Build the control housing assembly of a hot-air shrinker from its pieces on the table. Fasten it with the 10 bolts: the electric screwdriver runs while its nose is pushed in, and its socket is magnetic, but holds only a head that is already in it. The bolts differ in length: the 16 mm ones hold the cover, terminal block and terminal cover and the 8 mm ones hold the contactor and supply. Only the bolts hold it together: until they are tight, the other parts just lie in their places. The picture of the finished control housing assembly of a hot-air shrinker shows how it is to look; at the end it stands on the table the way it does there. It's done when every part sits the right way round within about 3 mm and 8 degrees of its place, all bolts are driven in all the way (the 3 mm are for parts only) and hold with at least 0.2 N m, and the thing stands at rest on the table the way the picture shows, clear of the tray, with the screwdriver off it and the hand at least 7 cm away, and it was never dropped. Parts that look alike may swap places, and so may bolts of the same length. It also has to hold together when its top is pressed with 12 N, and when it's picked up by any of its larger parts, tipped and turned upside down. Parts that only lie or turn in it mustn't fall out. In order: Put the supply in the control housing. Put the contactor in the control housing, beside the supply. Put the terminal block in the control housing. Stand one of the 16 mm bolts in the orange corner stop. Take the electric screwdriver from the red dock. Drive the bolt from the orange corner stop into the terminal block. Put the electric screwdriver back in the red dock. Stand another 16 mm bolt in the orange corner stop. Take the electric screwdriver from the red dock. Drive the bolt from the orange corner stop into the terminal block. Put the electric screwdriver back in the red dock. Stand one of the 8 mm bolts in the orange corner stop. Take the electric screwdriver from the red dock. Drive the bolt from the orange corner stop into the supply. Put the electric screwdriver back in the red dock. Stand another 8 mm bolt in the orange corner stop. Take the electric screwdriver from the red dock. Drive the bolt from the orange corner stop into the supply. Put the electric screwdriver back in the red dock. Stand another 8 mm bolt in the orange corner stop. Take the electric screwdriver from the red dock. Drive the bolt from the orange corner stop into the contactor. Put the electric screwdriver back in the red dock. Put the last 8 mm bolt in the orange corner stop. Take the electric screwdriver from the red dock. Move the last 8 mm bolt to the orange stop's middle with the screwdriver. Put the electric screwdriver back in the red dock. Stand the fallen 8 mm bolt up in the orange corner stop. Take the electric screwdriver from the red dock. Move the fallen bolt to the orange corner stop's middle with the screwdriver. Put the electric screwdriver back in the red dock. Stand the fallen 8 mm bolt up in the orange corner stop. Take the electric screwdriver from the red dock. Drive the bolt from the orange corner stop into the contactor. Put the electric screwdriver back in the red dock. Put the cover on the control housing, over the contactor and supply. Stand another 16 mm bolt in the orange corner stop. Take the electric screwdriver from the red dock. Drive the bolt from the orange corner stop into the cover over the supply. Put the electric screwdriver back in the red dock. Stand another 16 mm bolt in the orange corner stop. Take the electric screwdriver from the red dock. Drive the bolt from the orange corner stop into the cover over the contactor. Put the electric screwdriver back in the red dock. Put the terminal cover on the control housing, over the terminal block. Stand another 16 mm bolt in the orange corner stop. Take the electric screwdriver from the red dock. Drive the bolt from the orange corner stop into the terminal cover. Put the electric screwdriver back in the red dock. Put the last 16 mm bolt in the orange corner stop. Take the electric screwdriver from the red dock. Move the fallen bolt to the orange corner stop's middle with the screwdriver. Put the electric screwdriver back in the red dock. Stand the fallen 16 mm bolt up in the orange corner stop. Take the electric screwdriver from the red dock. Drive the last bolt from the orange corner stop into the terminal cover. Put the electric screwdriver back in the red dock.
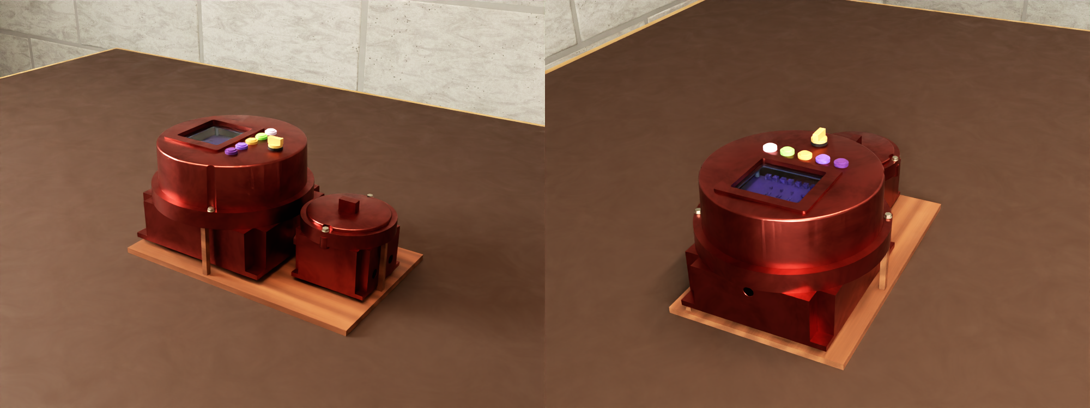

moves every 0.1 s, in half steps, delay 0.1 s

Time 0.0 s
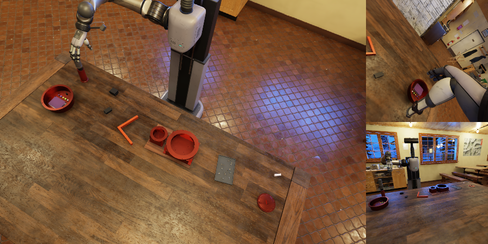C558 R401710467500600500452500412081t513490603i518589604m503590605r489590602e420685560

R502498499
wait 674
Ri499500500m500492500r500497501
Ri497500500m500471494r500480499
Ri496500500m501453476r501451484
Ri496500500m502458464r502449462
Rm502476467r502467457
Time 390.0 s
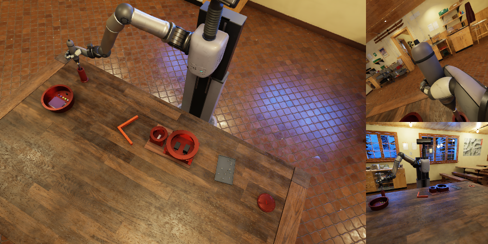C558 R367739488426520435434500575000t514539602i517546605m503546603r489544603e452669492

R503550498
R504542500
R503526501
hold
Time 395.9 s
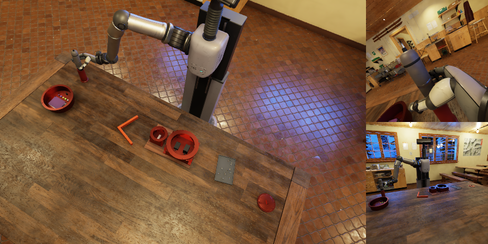C558 R375755495426521436434500575070t513498604i517581605m503581605r489581602e447679497

R547498541
R530498526
hold
R507498503
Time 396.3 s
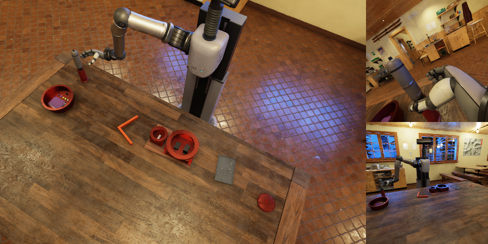C558 R385755503426521436434500575070t513498604i517581605m503581605r489581602e448678499

hold
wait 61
R504500500
R516498499
R531498500
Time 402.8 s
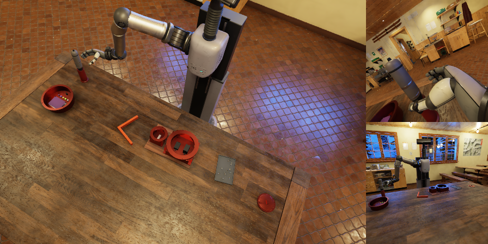C558 R385755503426520435434500575070t513498604i518581605m503581605r489581602e448678499

R551496499
R567496498
R576498497
R573498497
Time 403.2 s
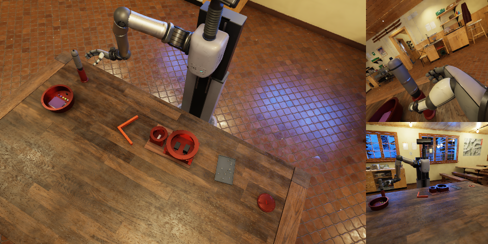C558 R393755503426521436434500575070t513498604i517581605m503581605r489581602e448677498

R560498498
R543496497
R525498499
hold
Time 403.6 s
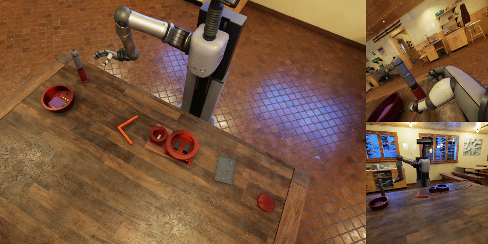C558 R404755503426521436434500575070t513498604i517581605m503581605r489581602e448676498

hold
R502498499
hold
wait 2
B500502506
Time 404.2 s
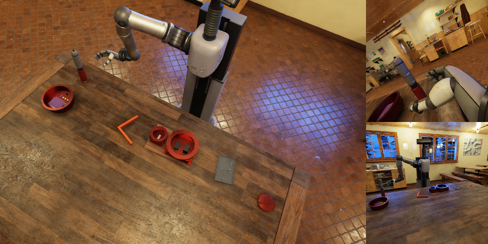C558 R405755503426521436434500575070t513498604i517581605m503581605r489581602e448676498

B501507520
B502514537
B503520552
B504524561
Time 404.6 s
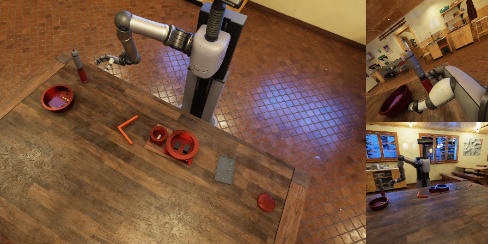C558 R408755489432520430428500570070t513498604i517581605m503581605r489581602e451676490

B504525565
B503524564
B503521557
B502517544
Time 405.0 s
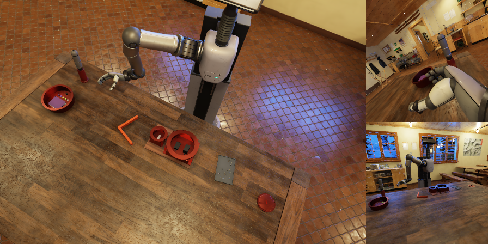C558 R421754453446521418416500555070t513498604i518581605m503581605r489581602e462676464

B501511528
B501504512
hold
hold
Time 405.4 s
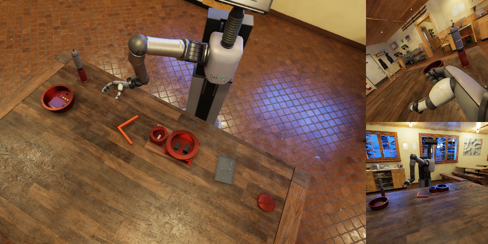C558 R428754442452520415413500549070t513498604i517581605m503581605r489581602e470677452

hold
hold
hold
hold
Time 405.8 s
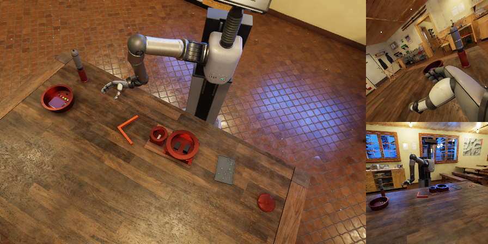C558 R427754442452521415413500549070t513498604i517581605m503581605r489581602e469676452

hold
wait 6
Rm500499500
Rt500498500i499503500m500490499r500493500
Rt500495500i497506500m501467486r501471493
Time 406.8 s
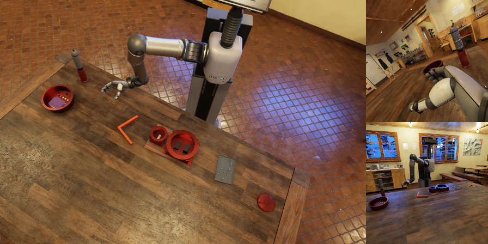C558 R427755442452520415413500549070t513498604i517581605m503581605r489581602e469676452

Rt500493499i496507499m501461470r502456474
Rt500494499i496505499m502469461r502462459
Rr502481462
Rm501496486
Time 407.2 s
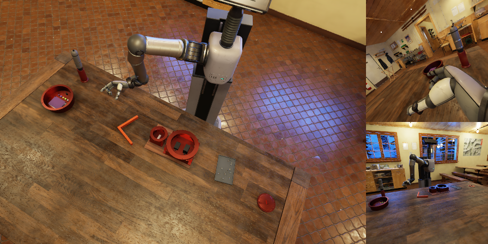C558 R427755442452520415413500549060t513491604i514588604m504541577r491538578e469676452

Rm500499495
Rr500500497
hold
hold
hold
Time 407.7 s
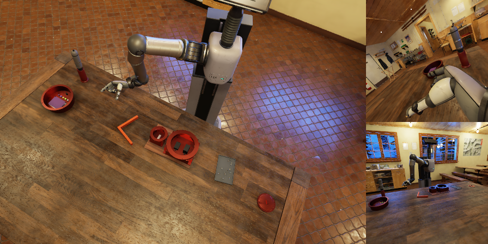C558 R427755442452520415413500549060t513490603i513588604m505537562r492534556e469676452

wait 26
Rt500503501i500497501
R506502491499504498500t500509500i500490497
R513506483499508494500t500511496i500488493
R523516465495514489500t500512492i500488488
R532522452495520484500t500512487i500490488
R544530442494526478500t501511490i501490493
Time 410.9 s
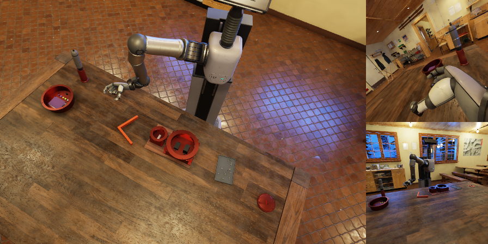C558 R429756439449521416415503553041t513502601i513573598m505537562r492534556e469676453

R553530437492530476500t501511493i501490497
R560528434493532474500t501510498i502489500
R565524434492534472500t501513499i501488500
R571518440492534472500i501495500
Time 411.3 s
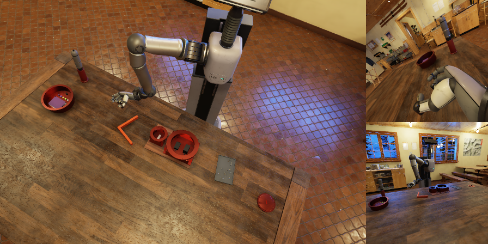C558 R437761428438525426427517566021t514515591i514561591m505537562r492534556e468678455

R577514445490534473500i500495500
R583508451491532475500t500504500
R586504453491532475500t499497500i500497499
R589500457490532473500t500502498i502491496m500500499r500500498
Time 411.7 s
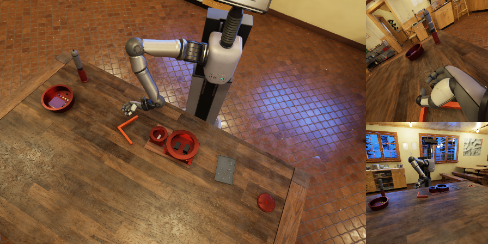C558 R449765418428532439447532579007t514525591i515553592m505536562r492534556e466685455

R592496459490532473500t501509495i503486493m500500497
R594492463490534473500t502514493i503485492r500500497
R598486465490534473500t500499501i498506503m500500501r500500501
R601484466490534473500t500496503m500500503r500500502
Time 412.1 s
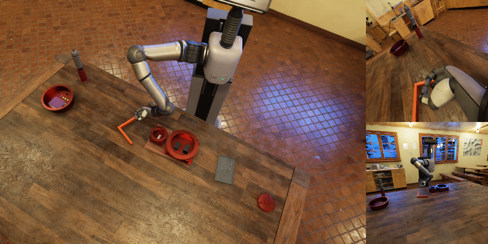C558 R465765411423541452470544585000t515531587i518541586m505536560r492534554e469687446

R602484467490534473500m500500502
R603486469490534473500t500498502m500500501
R603488469490534473500
R600490468491534475500
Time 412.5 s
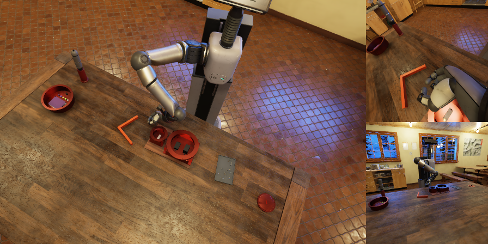C558 R482762405421552466497551586003t515528590i515551591m505536562r492534555e474686437

R598492468491534475500
R596494469490534473500
R595494467490534473500
R594494465490534473500
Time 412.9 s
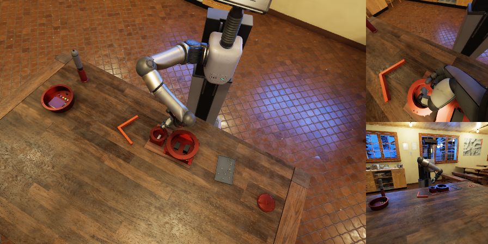C558 R500761400425563479523554581004t515527591i515551591m505536562r492534555e480686429

R591494465490534473500
R589498466490534473500
R588500467490534473500
R588500467491534475500e523518476
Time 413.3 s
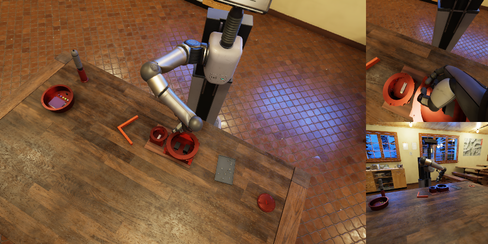C558 R516761394433574490548553570004t515527591i515551591m505536562r492534555e486687423

R588500467491534475500
R589502468490534473500
R590504467490534473500
R590504467490534473500
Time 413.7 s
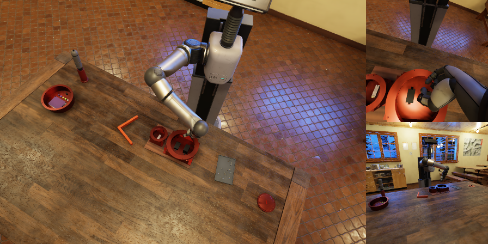C558 R532762388444583499570547554004t515527591i515551591m505536562r492534555e490690418

R591506469490532473500
R591510469490532473500
R591514472490534473500
R591518472490534473500
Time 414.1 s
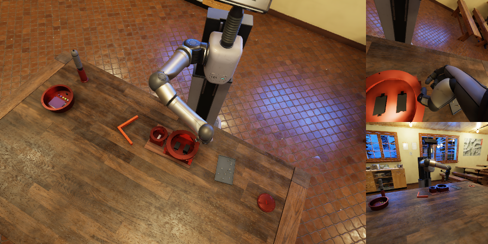C558 R549763381459591504586537536004t515527591i515551591m505536562r492534555e495693415

R592522474490534473500
R591524472490534473500
R589530473490534473500
R588532471489534474500
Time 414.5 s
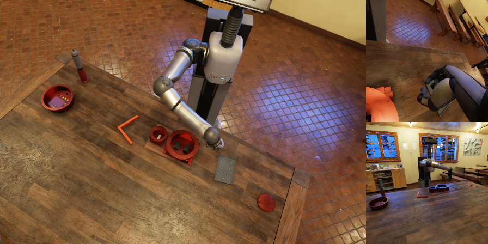C558 R565767376476597506596523514004t515527591i515551591m505536562r492534555e500697412

R588532471489534474500
R584534469489534474500
R577538469490532473500
R561542476492526479500
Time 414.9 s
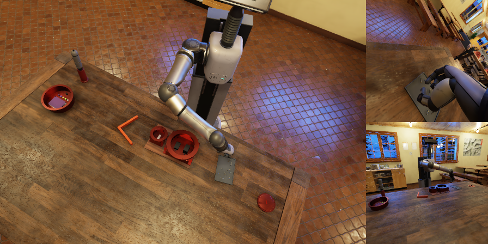C558 R581773370492600503599508492004t515527591i515551591m505536562r492534555e505703409

R544544484493518485500
R525542491495510492500
R512540497
R503528501
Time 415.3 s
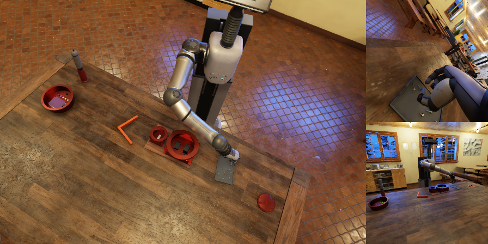C558 R590781366503600500598497479004t515527591i515551591m505536562r492534555e510709408

hold
hold
hold
hold
hold
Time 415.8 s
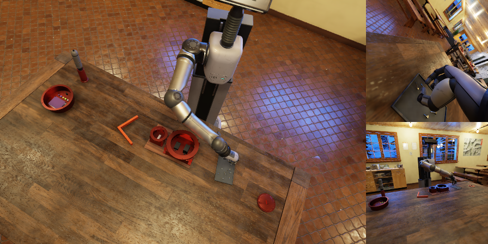C558 R591784366504600499598496479004t515527591i515551591m505536562r492534555e511711408

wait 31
R503502501500498500500
R504508502500496500500
R504512502500496500500
R502514503500494500500
R502514503500494500500
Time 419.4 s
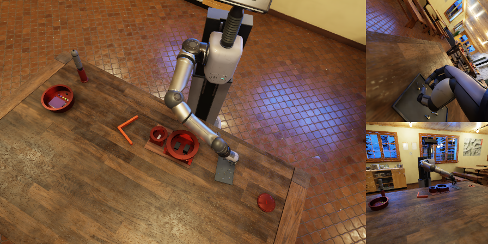C558 R591786366504600499598496480004t515527591i515551591m505536562r492534555e512712408

R502514503500494500500
R502512503
R502512503500496500500
R502512503
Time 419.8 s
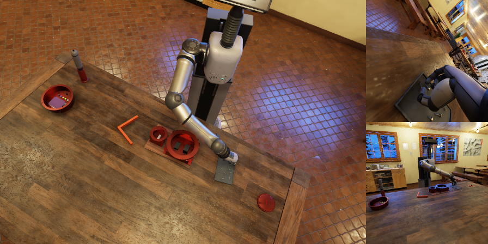C558 R591788366504600499599496484004t515527591i515551591m505536562r492534555e512715408

R501510502
R500508500
R500508500
R503506501
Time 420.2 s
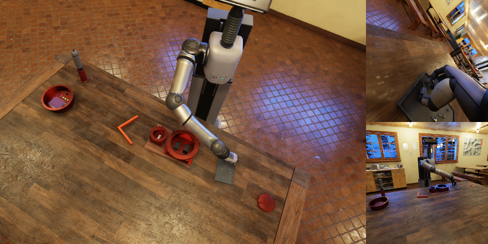C558 R591790366504600499599496485004t515527591i515551591m505536562r492534555e513717409

R503506501
R501498502
hold
R500498500
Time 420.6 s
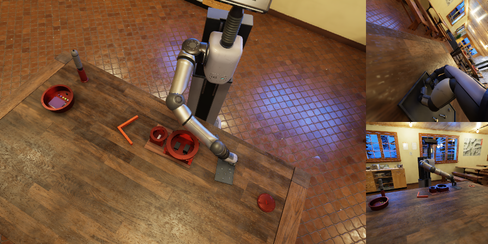C558 R591791367504600499599496485004t515527590i515551591m505536562r492534555e513717409

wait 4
Rt500501500i500499500
R501500502
Rt500502500i500498500
R501502502t500503499i500499499
Rt500504498i500497498m500500498r500500498
Rt501504498i501497498m500500497
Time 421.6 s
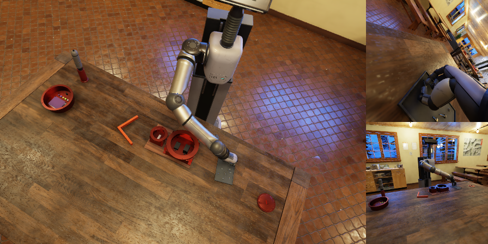C558 R591791366504600499599496485001t515530590i515550591m505536562r492534555e513717409

Rr500500497
Rt500502499i500498499m500500497
Rt500502500i500498500m500500497r500500498
R501500502r500500498
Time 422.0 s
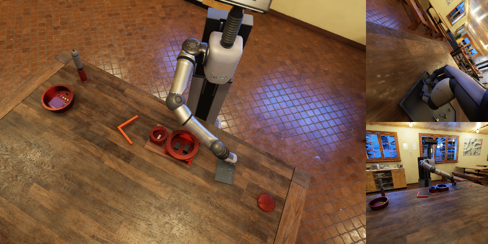C558 R591791366504600499599496485000t515533588i516548590m505536558r492534552e513717409

Rt500502500i500498500m500500497r500500498
R501502502r500500498
Rt500501500r500500498
Ri500499500m500501499r500501499
Rt500498501i500501501m500501501
R500500500t500499500
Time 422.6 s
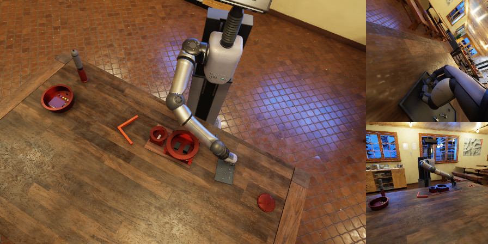C558 R591791366504600499599496485000t515533589i516548590m505537555r492534549e513718409

Rt500498501i500500501m500500507r500499506
Rt500500501
Rt500503499i500498499m500500504r500500503
Rt500504499i500497499m500500497r500500498
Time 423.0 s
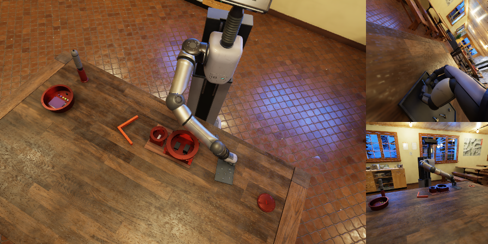C558 R591791366504600499599496485000t515532590i516548591m505537560r492534554e513718409

Rm500500497
Rr500500498
Rt500503499i500497499m500500497r500500498
Rr500500498
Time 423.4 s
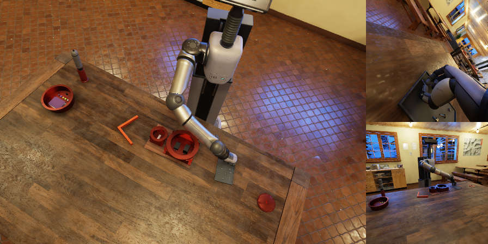C558 R591791366504600499599496485000t515533589i516547591m505537558r492534552e513718409

Rr500500498
Rm500500498r500500498
Ri501496499m500500498r500501498
R503500501m500500498
Rm500501498r500501499
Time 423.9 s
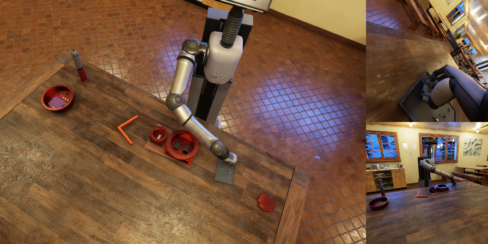C558 R591791366504600499599496485000t515533589i516547591m505537554r492534549e513718409

R501500502r500501499
Ri500497498
Rt500504498i500497498r500501499
Rt500503499i500498499m500500501
